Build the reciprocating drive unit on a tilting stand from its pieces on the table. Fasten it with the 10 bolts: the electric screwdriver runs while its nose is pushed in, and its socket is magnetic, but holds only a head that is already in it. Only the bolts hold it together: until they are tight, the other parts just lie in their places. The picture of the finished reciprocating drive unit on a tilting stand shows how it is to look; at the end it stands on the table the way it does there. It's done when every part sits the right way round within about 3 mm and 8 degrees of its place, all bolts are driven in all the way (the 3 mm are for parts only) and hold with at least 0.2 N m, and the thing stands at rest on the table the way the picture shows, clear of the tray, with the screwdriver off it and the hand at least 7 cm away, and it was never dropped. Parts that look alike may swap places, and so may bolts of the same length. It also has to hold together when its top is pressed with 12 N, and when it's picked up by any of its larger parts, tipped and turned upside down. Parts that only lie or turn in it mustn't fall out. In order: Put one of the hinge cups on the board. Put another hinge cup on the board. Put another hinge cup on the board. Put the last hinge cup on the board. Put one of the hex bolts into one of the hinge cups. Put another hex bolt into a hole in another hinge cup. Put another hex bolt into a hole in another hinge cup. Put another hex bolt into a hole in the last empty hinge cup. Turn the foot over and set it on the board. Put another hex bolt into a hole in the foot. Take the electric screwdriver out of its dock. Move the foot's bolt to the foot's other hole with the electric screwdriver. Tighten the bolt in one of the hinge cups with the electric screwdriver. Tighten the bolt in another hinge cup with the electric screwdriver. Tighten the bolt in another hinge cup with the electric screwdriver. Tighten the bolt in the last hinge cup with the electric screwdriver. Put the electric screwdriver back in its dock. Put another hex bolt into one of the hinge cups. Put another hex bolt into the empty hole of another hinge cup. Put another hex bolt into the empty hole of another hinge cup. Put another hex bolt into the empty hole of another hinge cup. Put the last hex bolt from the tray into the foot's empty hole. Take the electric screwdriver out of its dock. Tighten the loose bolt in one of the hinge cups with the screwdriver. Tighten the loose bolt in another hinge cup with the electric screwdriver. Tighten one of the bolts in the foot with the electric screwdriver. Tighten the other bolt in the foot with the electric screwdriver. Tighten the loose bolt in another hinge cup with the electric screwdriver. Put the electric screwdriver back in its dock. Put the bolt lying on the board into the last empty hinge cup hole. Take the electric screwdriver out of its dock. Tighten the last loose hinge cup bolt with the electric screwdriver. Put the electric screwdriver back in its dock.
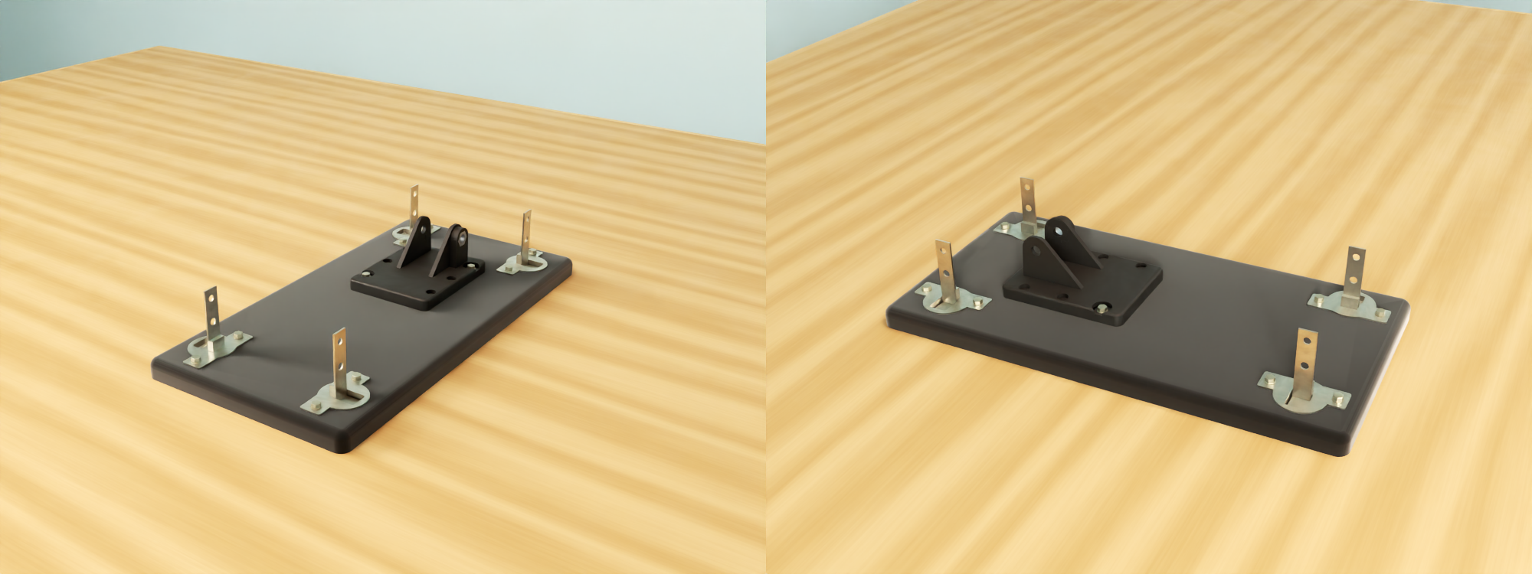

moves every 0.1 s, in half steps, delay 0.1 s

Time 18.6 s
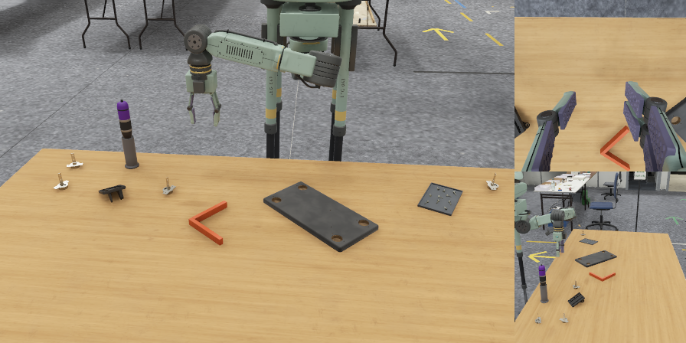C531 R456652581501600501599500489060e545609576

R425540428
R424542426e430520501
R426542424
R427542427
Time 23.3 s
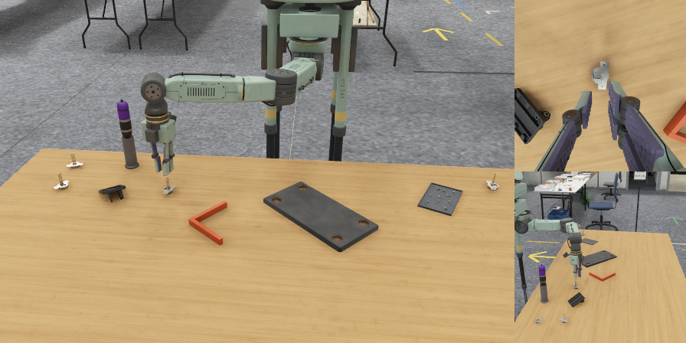C531 R432677556500600499590500457015e519623578

hold
R502500500
hold
hold
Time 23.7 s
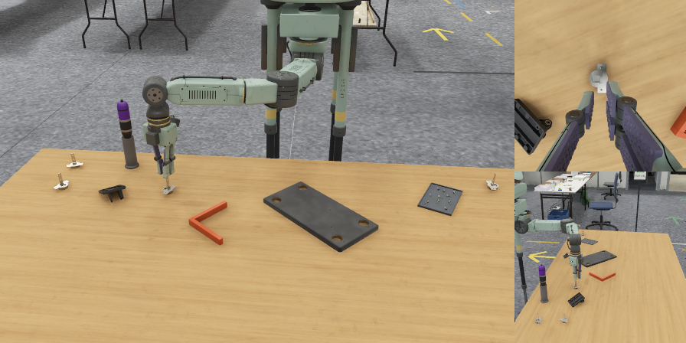C531 R432677557500600499589500455015e520623578

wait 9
R500502500
R500508500
R500516502
R500528500
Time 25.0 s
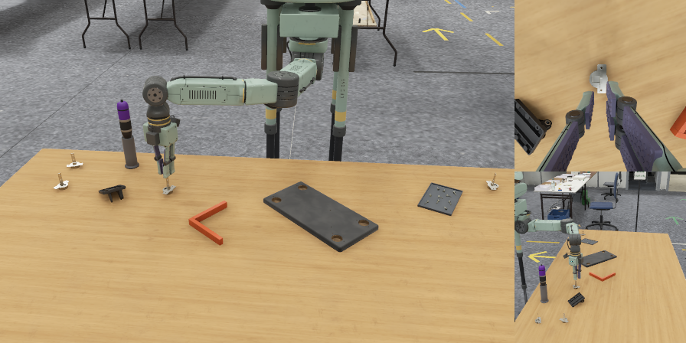C531 R432679557500600499589500455015e520624578

R500538498e505514497
R500536498
R500528500501500502500
R500520502
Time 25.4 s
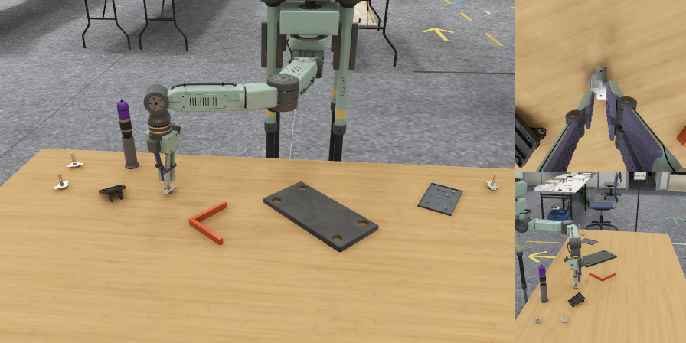C531 R432686557500600499589500455015e520627577

R500510500
hold
hold
R500498500500500500485
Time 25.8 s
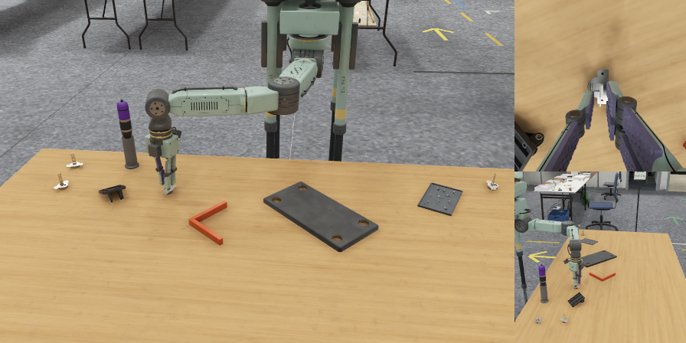C531 R432687557499600500589501455015e521628577

hold
hold
hold
hold
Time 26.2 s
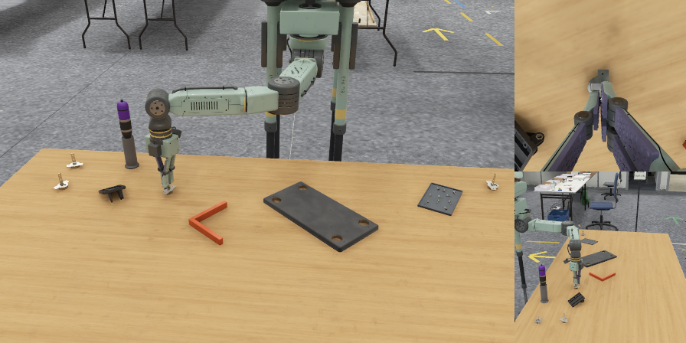C531 R432687557499600500589501455001e521628577

hold
hold
hold
hold
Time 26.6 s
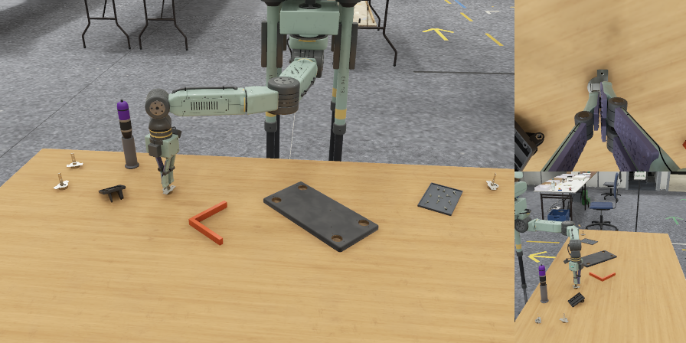C531 R432687557499600500589501455000e521628577

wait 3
R500496500
R500490500
R500482500
R500472500
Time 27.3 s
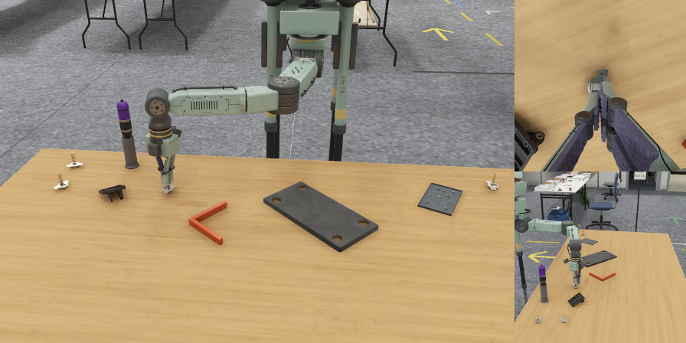C531 R432685557499600500589501455000e521627577

R500462500
R498462500
R500476500
R500488500
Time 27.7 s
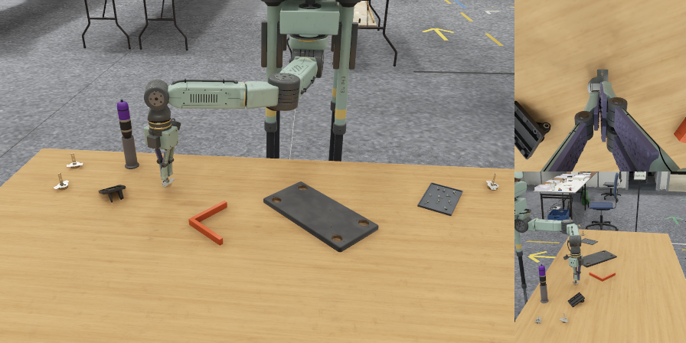C531 R432678557499600500589501455000e520624577

hold
hold
hold
hold
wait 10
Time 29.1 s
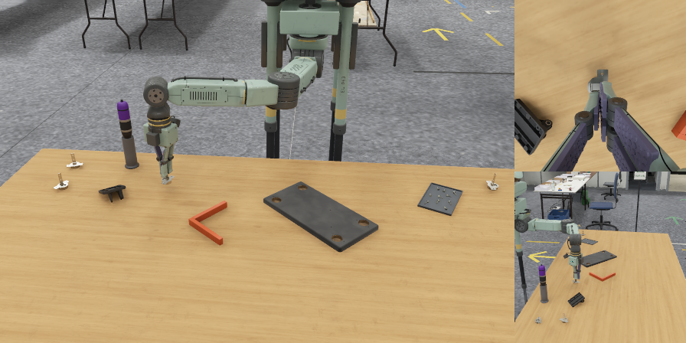C531 R432678557499600500589501455000e520624577

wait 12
R509500498500498498500
R524498494500490498500
R551496486503480497500e540492489
R579492478506468493500
R599490473506460491500
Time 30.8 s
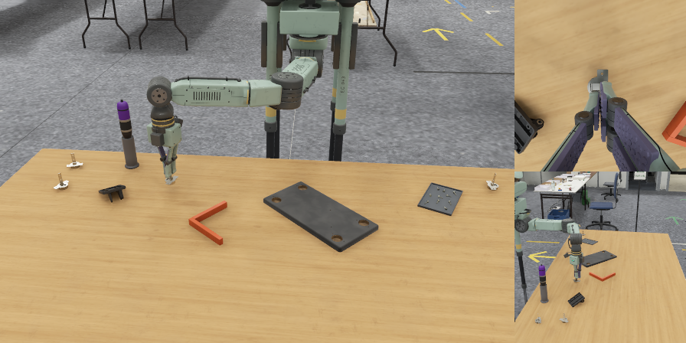C531 R441677554502600501595499467000e528623576

R608494473506458491500e581496489
R608496473504458491500
R608496473505456489500
R608494473505456489500e572490499
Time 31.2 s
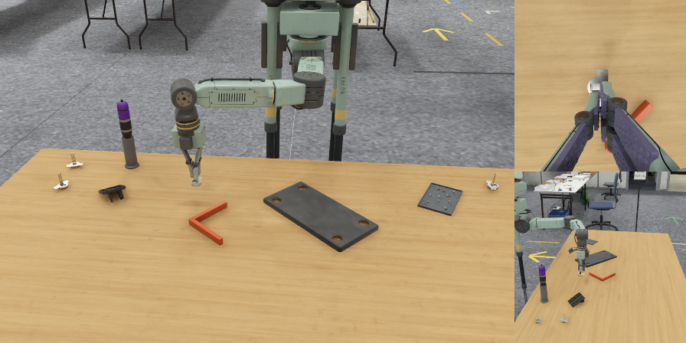C531 R460676549506600505600495493000e545623574

R606496472503456488500
R604496472503458488500
R607498469501458486500e564478509
R607496469501458486500e560460515
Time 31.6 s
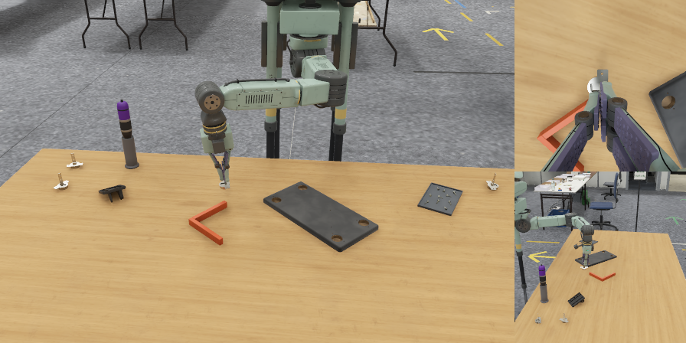C531 R482675543511599510596487524000e559620575

R604496470501458486500
R595498474501460488500e550484514
R586498476499464489500
R570504482499472489500
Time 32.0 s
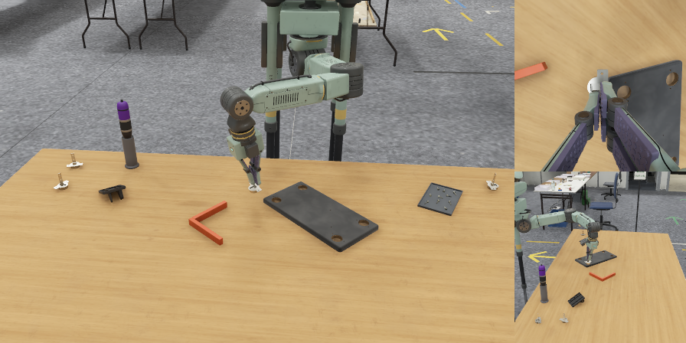C531 R503675537517598514584479550000e570615577

R542516490499484494500
R516524496
R504522499
R500512500
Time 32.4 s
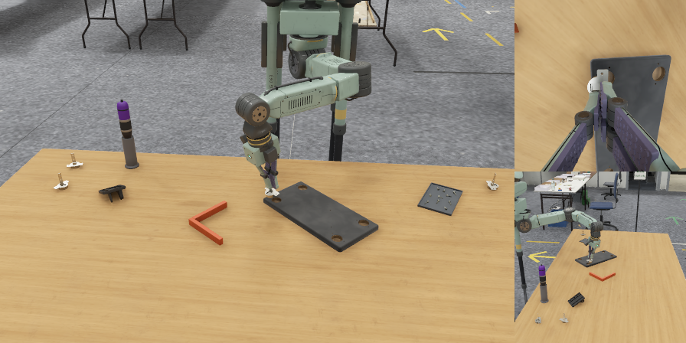C531 R510678535519597515577476558000e572617578

R500504500
hold
R500500500
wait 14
R502500500
R505502503500498500500
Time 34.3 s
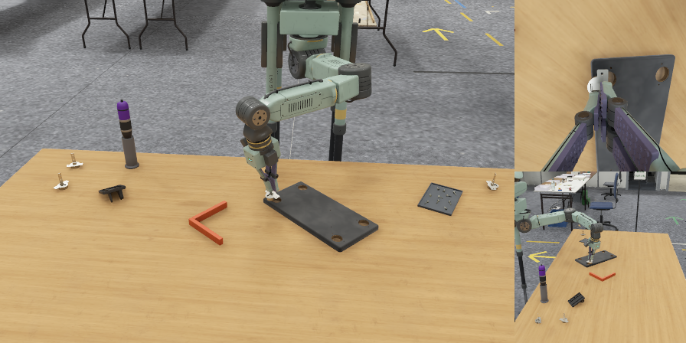C531 R510679535519597515578476558000e573618578

R509502506
R508502508
R508502508
R508502508
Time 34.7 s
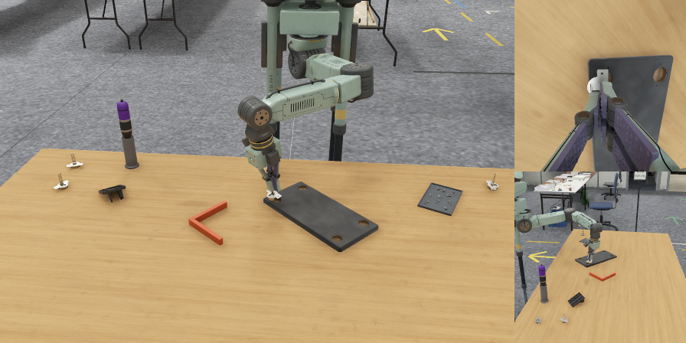C531 R512680536518597515577476559000e575618579

R508502508500498500500e511494505
R508502508
R508502508
R509504506
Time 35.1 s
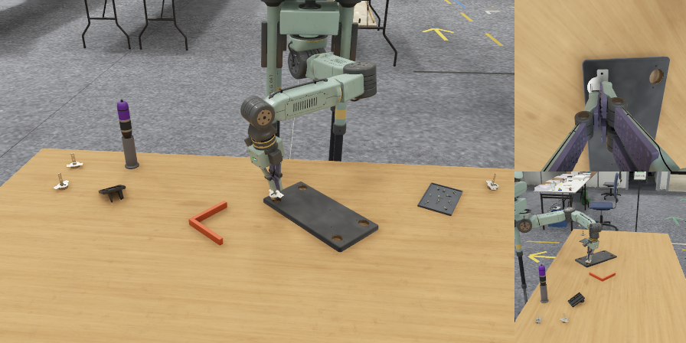C531 R514680538518597515577476560000e577617579

R505508503
R504510501
R502510500
R500506500
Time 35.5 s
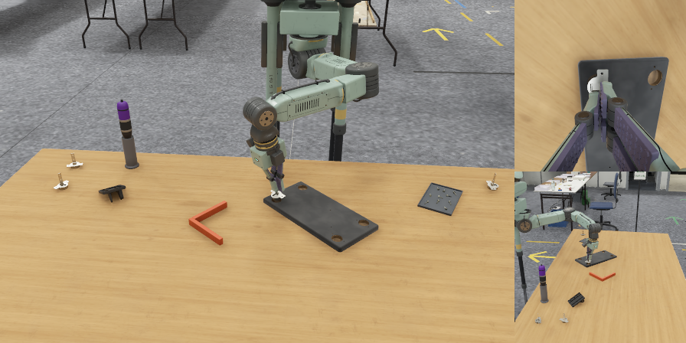C531 R515682538518597515577476560000e578618580

R500506502
R498506501
R498506500
hold
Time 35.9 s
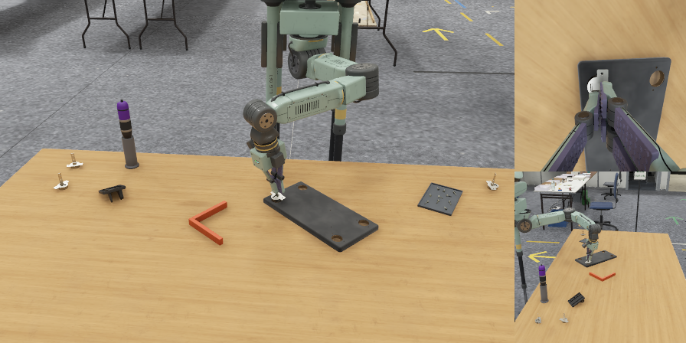C531 R515683538518597515577476560000e578619580

R499502498
R498500500498500501500
R500500500497500505500
R503500503494500509500
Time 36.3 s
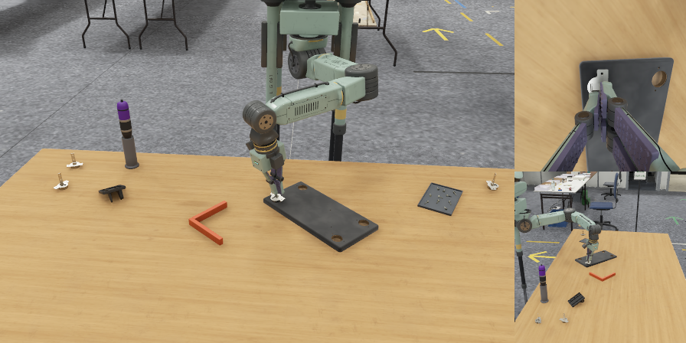C531 R514683538518597515577477560000e579619580

R503502503491500510500
R505502503491500510500
R505500503491498512500
R505500503491498512500
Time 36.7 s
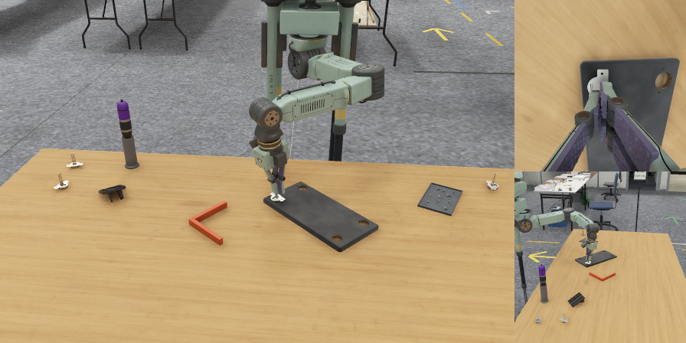C531 R515684539511599509578486561000e586620583

R503500503491500510500
R503502505494502509500e527498515
R503502505494500509500
R503504505494500509500
